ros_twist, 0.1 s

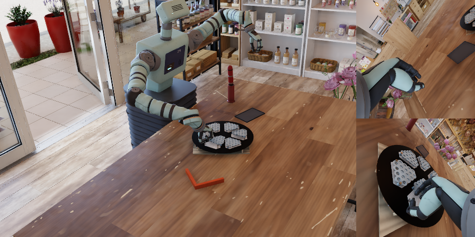R 543 -328 39, 0 -3 -100, 28 96 -3, 7, tips 15 25 90, 15 54 92, 6 36 62. L 469 332 296, 0 1 -100, -98 18 0, 10, tips 13 -27 105, 18 -51 105, 3 -50 105. Base. Camera 1396 -1573 1007, -55 68 -48, 80 60 -7

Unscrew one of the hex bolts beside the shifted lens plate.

right_twist: {linear: {x: 0.000, y: -0.004, z: 0.001}, angular: {x: -0.01, y: 0.01, z: -1.10}}
right_gripper: {position: 0.007}
right_thumb: {thumb_x: 0.000, thumb_y: 0.000, thumb_z: 0.000}
right_index: {index_x: 0.000, index_y: 0.000, index_z: 0.000}
right_middle: {middle_x: 0.000, middle_y: 0.000, middle_z: 0.000}
left_twist: {linear: {x: 0.000, y: 0.000, z: 0.000}, angular: {x: 0.00, y: 0.00, z: 0.00}}
left_gripper: {position: 0.010}
left_thumb: {thumb_x: 0.000, thumb_y: 0.000, thumb_z: 0.000}
left_index: {index_x: 0.000, index_y: 0.000, index_z: 0.000}
left_middle: {middle_x: 0.000, middle_y: 0.000, middle_z: 0.000}
cmd_vel: {linear: {x: 0.000, y: 0.000}, angular: {z: 0.00}}
